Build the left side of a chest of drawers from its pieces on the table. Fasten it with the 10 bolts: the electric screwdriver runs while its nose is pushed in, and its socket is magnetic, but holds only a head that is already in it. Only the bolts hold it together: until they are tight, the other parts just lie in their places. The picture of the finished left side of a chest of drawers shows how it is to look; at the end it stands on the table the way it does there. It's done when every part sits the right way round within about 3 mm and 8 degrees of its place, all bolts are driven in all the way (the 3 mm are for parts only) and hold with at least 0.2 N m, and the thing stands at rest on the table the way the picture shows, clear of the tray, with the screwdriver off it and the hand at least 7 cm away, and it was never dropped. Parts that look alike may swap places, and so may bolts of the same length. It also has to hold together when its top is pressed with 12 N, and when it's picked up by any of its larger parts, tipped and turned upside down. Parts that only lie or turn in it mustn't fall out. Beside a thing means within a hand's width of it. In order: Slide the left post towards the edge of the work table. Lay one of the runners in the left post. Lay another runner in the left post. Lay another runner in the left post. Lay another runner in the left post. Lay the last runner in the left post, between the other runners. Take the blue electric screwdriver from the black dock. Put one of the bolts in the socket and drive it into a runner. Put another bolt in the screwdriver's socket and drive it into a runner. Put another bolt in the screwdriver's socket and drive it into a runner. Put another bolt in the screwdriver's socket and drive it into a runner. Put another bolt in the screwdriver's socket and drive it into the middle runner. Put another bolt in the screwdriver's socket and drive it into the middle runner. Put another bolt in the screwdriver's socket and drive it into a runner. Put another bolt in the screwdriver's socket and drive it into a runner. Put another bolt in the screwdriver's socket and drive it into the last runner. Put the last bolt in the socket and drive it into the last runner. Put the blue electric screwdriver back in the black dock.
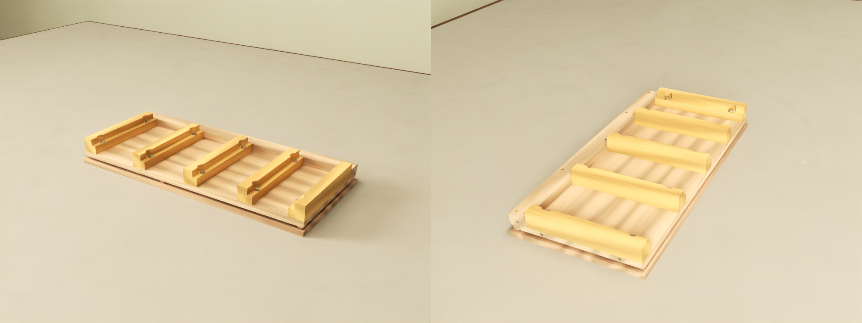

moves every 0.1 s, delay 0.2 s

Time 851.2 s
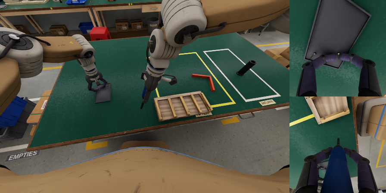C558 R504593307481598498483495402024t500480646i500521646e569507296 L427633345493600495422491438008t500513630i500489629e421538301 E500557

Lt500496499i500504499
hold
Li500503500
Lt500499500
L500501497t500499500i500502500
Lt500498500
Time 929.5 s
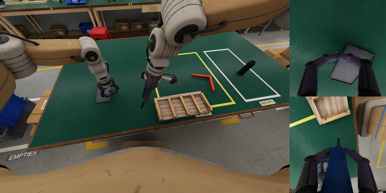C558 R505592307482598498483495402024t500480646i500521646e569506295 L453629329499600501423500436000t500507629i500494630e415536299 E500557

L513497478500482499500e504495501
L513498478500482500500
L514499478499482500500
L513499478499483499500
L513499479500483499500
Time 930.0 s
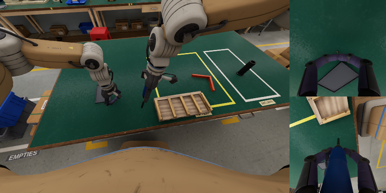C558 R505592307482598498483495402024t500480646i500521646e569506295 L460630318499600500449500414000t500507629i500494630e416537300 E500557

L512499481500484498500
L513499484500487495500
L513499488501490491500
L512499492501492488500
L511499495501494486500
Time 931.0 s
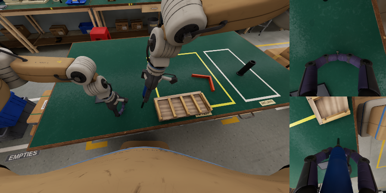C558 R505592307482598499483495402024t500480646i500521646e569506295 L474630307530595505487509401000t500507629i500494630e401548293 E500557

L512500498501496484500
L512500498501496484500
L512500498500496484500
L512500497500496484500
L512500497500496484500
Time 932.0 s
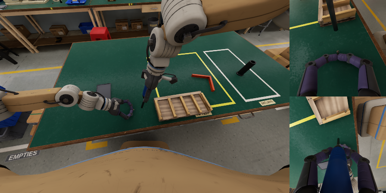C558 R505592307482598498483495402024t500480646i500521646e569506295 L488630306577563513508510401000t500507629i500494630e386567275 E500557

L512500497499497484500
L512500497499498484500i500505497
L512500498499498484500
L512501498499498484500
L511501499499499487500
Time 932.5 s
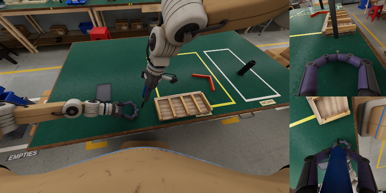C558 R505592307482598499483495402024t500480646i500521646e569506295 L494630306591538515515504401000t500507629i500494630e388577269 E500557

L509501499499499490500
L507502499499499494500
L505502499500499497500
hold
hold
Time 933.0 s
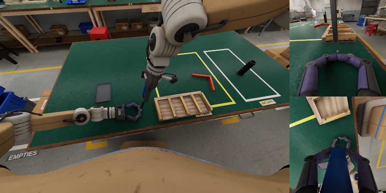C558 R505592307482598499483495402024t500480646i500521646e569506295 L499631305596520517517499401000t500507629i500494630e392583267 E500557

L501499499
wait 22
Lt500497499
hold
hold
Li500506496
hold
hold
hold
R501499498
R501501497
R501504497
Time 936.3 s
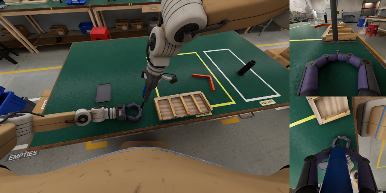C558 R505592307482598499483495402024t500480646i500521646e569506295 L499631305597520517518499402000t500507629i500494630e393584267 E500557

R501508497
R500510497
R500508498
R500504499
R501501499
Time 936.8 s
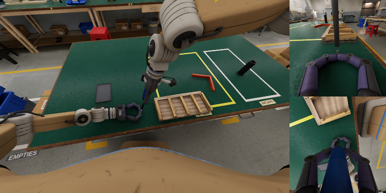C558 R505596306482598498483495402024t500480646i500521646e568509297 L499631305596520517518499402000t500507629i500494630e393584267 E500557

R501500499
hold
R501499498
R501499498
R501500499
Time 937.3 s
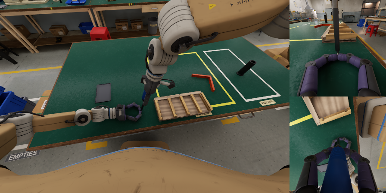C558 R504598306482598499483495402024t500480646i500521646e568510297 L499631305597520517518499402000t500507629i500494630e393584267 E500557

hold
R501500499
R500500499
R500502499
R500503499
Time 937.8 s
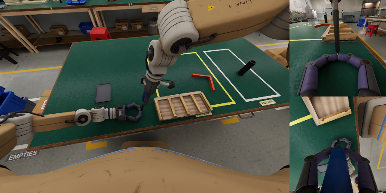C558 R504599306482598498483495402024t500480646i500521646e568510297 L499631305596520517518499402000t500507629i500494630e393584267 E500557

R500504499
R500504498
R500504498
hold
Li500506496
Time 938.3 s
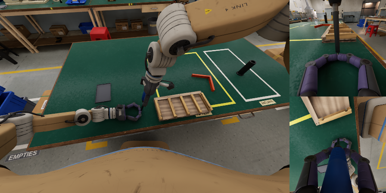C558 R504600306482598498483495402024t500480646i500521646e567511297 L499631306597520517518499402000t500507629i500494630e393584267 E500557

hold
R500501499
R501498499
R502495499
R502492499
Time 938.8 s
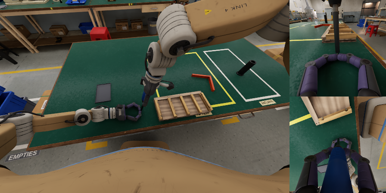C558 R504599307482598499483495402024t500480646i500521646e568511297 L499631306597520517518499402000t500507629i500493630e393584267 E500557

R503489499
R503486499
R502485499
R500485500 Li500505497
R499487500 Lt500498499i500504498
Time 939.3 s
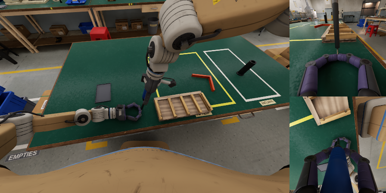C558 R505595307482598499483495402024t500480646i500521646e569508296 L499631305596520517518499402000t500506629i500495629e393584267 E500557

R500492500
R502501499
hold
hold
hold
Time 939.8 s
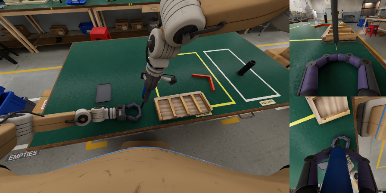C558 R505593307482598498483495402024t500480646i500521646e569507296 L499631305596520517518499402000t500506629i500495629e393584267 E500557

hold
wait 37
R501497498
R502494499 L500498499
R504491499 L499497499i500503498
R511489499 L499495499i500504498
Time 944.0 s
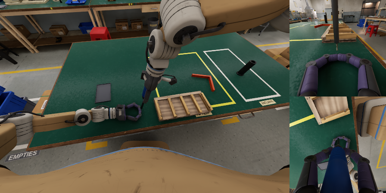C558 R505592307482598499483495402024t500480646i500521646e569507296 L499631305597520517518499402000t500506629i500495629e392584267 E500557

R520488499500500499500 L499493498
R531490499500500498500 L500493498t500500499i500501499
R538492499501500498500 L502492499t500503501i500497501
R545494499501500497500 L507489500t500504501i500495501
R548496499500500497500 L515487500i500495501
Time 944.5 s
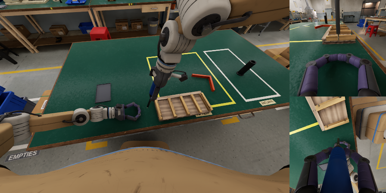C558 R517588307484599499483497402024t500480646i500521646e580503294 L499628305596520517518499402000t500507629i500495629e391582266 E500557

R549497499500500497500e536496489 L523484501
R549497499500500497500 L530481502t500501500
R548496499500500497500 L535482501
R547496500500500496500 L537486501500500501500
R547498500500500496500 L539489501e529504517
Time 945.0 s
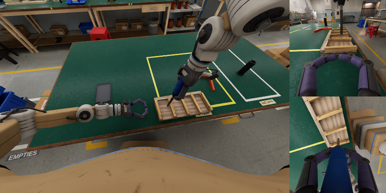C558 R543587307488599500483498402024t500480646i500521646e601502287 L512620306597520517517499402003t500510630i500490630e397584271 E500557

R548498500501500497500 L542493502500500502500
R547497500501500497500e527500481 L542496502
R547496500500500496500 L543498502500499502500
R545496499500500496500e521500481 L542499501500499503500
R544497499501500496500e518497479 L541498501499499503500
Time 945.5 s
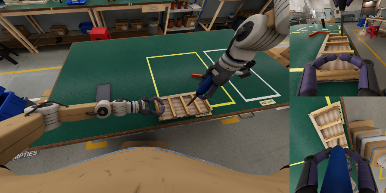C558 R569587308494600501483500402024t500480646i500521646e617503277 L534618308596522517517499402003t500510630i500490630e415587279 E500557

R543497499501500497500 L542498502
R540498499500500497500 L540499502500499502500
R532502499500500497500 L537500502500500503500
R522505499 L531500502e536493503
R512506499501500498500 L523501501
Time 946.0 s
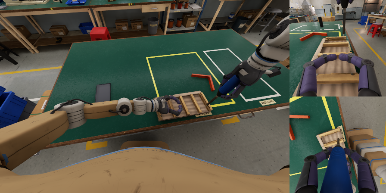C558 R591587308498600501483501401024t500480646i500521646e627505267 L557618309595527517518499402003t500510630i500490630e437587282 E500557

R505505499 L514503499500499501500
R500503499 L506503498
R499501499 L501501498
L499500499
hold
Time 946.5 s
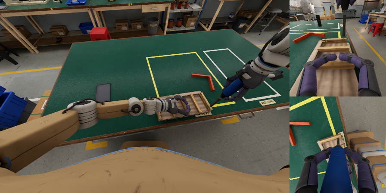C558 R595591308500600502483502401024t500480646i500521646e628507266 L564620310594528517518499402003t500510630i500490630e445586281 E500557

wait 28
R498497499
hold
R498498499
R498499498
hold
R498499499
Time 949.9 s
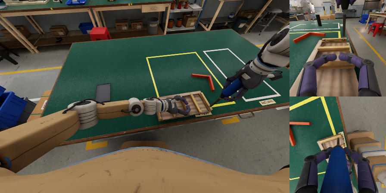C558 R595591308500600502483502402024t500480646i500521646e628508267 L564620310594528518519499402003t500510630i500490630e445586281 E500557

R499499499
R499500499
R499500499
R499500499
R499501499
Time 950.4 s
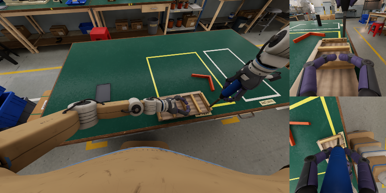C558 R595592308500600502483502402024t500480646i500521646e628508267 L564620310594528518519499402003t500510630i500490630e445586281 E500557

R499501498
R499501498
R499501499
hold
hold
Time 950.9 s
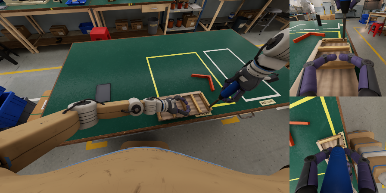C558 R595594308499600502483502402024t500480646i500521646e629509267 L564620310594528518519499402003t500510630i500490630e445586281 E500557

hold
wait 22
R499500498
R499504498
R499505499
R499506499
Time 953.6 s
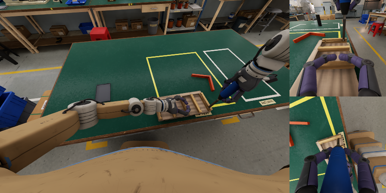C558 R595595308500600502483502402024t500480646i500521646e629510268 L564620310594528518519499402003t500510630i500490630e445586281 E500557

R500504499
hold
hold
R499502498
hold
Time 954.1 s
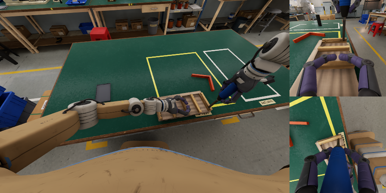C558 R595596308499600502483502401024t500481646i500521646e629510268 L564620310594528518519499402003t500510630i500490630e446586281 E500557

R499503498
hold
hold
hold
hold
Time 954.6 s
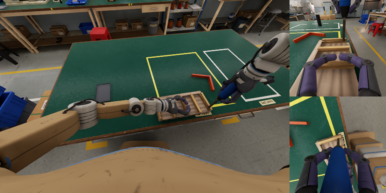C558 R595596308500600502483502402024t500481646i500521646e629510268 L564620310594528518518499402003t500510630i500490630e446586281 E500557

hold
hold
hold
hold
R499503498
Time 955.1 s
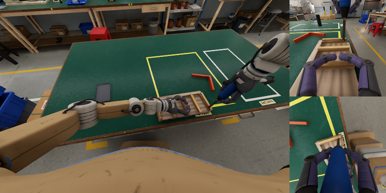C558 R595596308500600502483502401024t500481646i500521646e629510268 L564620310594528518519499402003t500510630i500490630e446586281 E500557

hold
hold
hold
hold
hold
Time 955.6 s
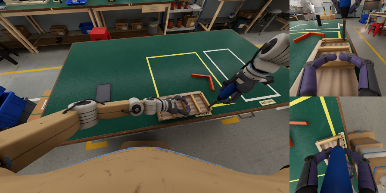C558 R595597308500600502483502402024t500481646i500521646e629510268 L564620310594528518519499402003t500510630i500490630e446586281 E500557

hold
R500503498
hold
hold
hold
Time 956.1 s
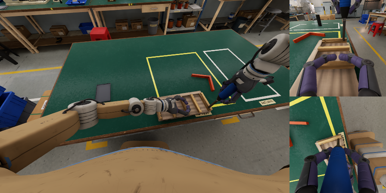C558 R595597308500600502483502401024t500481646i500521646e629511268 L564620310594528518519499402003t500510630i500490630e446586281 E500557

hold
hold
hold
R499503499
hold
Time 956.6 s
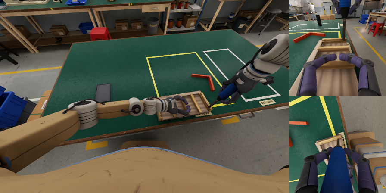C558 R595597308499600502483502401024t500481646i500521646e629511268 L564620310594528518519499402003t500510630i500490630e446586281 E500557

hold
hold
hold
hold
hold
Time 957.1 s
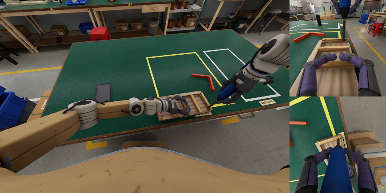C558 R595597308500600502483502401024t500481646i500521646e629511269 L564620310594528518519499402003t500510630i500490630e446586281 E500557

hold
R499503498
hold
hold
hold
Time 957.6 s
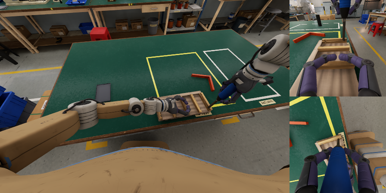C558 R595597308500600502483502401024t500481646i500521646e629511269 L565620310594528518518499402003t500510630i500490630e446586281 E500557

hold
hold
hold
hold
R500503498
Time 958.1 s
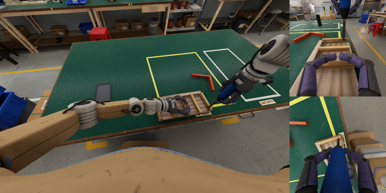C558 R595597308500600502483502401024t500481646i500521646e629511269 L564620310594528518519499402003t500510630i500490630e446586281 E500557

hold
hold
hold
hold
hold
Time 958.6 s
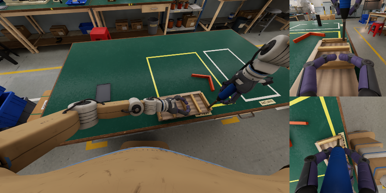C558 R595597308499600502483502401024t500481646i500521646e629511268 L564620310594528518519499402003t500510630i500490630e446586281 E500557

hold
hold
hold
hold
R499503498
